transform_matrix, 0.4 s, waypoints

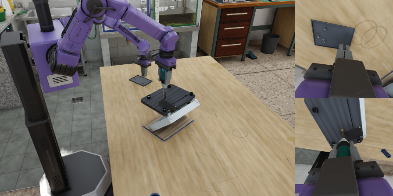R 495 -355 289, -5 0 -100, 17 -98 -1, 35. L 606 128 70, 0 0 -100, 39 -92 0, 7. Base. Camera 7 -1210 827, 35 76 -55, 90 -43 -1
right matrix: 0.984 0.174 -0.045 0.495 0.174 -0.985 -0.001 -0.355 -0.045 -0.006 -0.999 0.289; gripper: 0.035
left matrix: 0.920 0.392 0.002 0.606 0.392 -0.920 0.001 0.128 0.002 -0.001 -1.000 0.070; gripper: 0.007
base: 0.000 0.000 0.000

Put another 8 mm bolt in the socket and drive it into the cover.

right matrix: 0.984 0.170 -0.045 0.495 0.169 -0.986 -0.008 -0.355 -0.046 0.000 -0.999 0.288; gripper: 0.001
left matrix: 0.920 0.392 0.002 0.607 0.392 -0.920 0.002 0.128 0.002 -0.001 -1.000 0.070; gripper: 0.009
base: 0.000 0.000 -0.001
